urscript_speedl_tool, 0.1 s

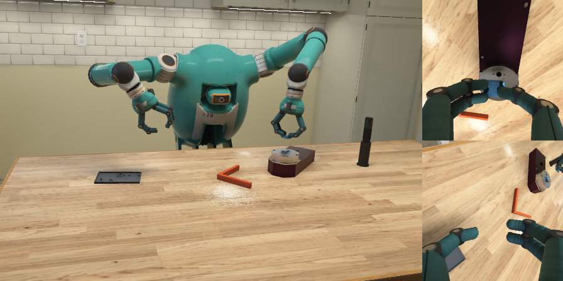R -152 365 1381, 55 82 15, 82 -49 -30, 42, tips 0 -30 130, 12 29 131, -12 29 131. L 292 399 1464, -10 99 -3, 85 7 -53, 13, tips 0 16 129, 12 -14 130, -12 -14 130. Base. Camera 527, 1 28 96, 100 -4 0

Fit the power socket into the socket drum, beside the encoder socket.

speedl(in_tool([-0.136, -0.162, -0.050, 0.69, -0.45, -0.03]), a=5) # right
rq_move(170) # right
set_thumb([0.000, 0.000, 0.000]) # right
set_index([0.000, 0.000, 0.000]) # right
set_middle([0.000, 0.000, 0.000]) # right
speedl(in_tool([0.011, 0.025, 0.076, -0.20, 0.19, -0.01]), a=5) # left
rq_move(255) # left
set_thumb([0.000, 0.000, 0.000]) # left
set_index([0.000, 0.000, 0.000]) # left
set_middle([0.000, 0.000, 0.000]) # left
set_base([0.000, 0.000, 0.00])
